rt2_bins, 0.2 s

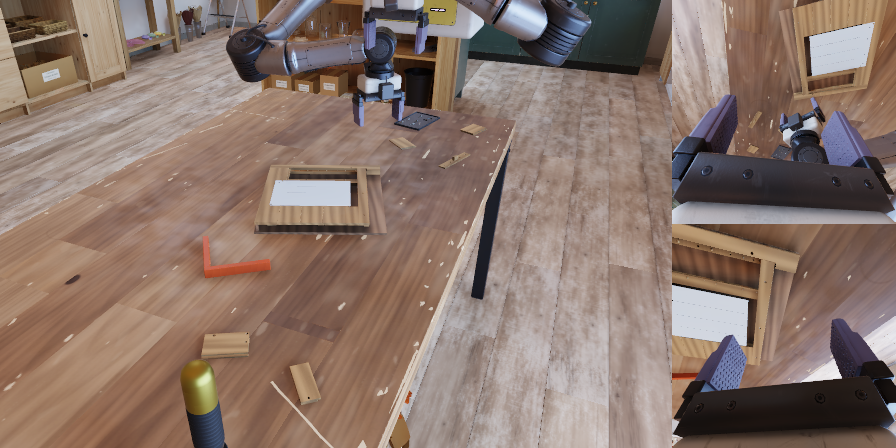R 300 -20 192, -1 0 -100, -71 71 1, 94. L 445 57 404, 0 0 -100, 0 -100 0, 94. Base. Camera 1528 390 650, -79 -34 -51, -39 92 0

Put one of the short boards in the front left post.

0 109 147 103 127 129 71 0 128 128 128 128 128 128 0 128 128 128
